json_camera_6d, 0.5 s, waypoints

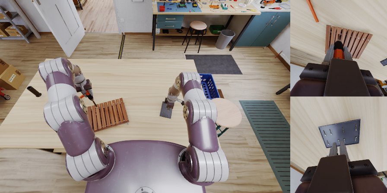R 194 91 1005, 0 56 83, 24 -81 54, 12. L -400 -15 872, 0 56 83, 95 -26 18, 31. Base. Camera 1713, 0 -55 -83
{"right": {"position": [0.194, 0.091, 1.005], "rotation": [-0.970, -0.202, 0.135, 0.243, -0.807, 0.538], "gripper": 0.012}, "left": {"position": [-0.400, -0.015, 0.872], "rotation": [-0.315, -0.784, 0.536, 0.949, -0.260, 0.177], "gripper": 0.031}, "base": [0.000, 0.000, 0.000]}

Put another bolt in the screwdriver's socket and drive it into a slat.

{"right": {"position": [0.194, 0.091, 1.005], "rotation": [-0.970, -0.202, 0.136, 0.243, -0.807, 0.538], "gripper": 0.012}, "left": {"position": [-0.401, -0.013, 0.873], "rotation": [-0.315, -0.784, 0.536, 0.949, -0.260, 0.177], "gripper": 0.000}, "base": [0.000, 0.000, 0.000]}
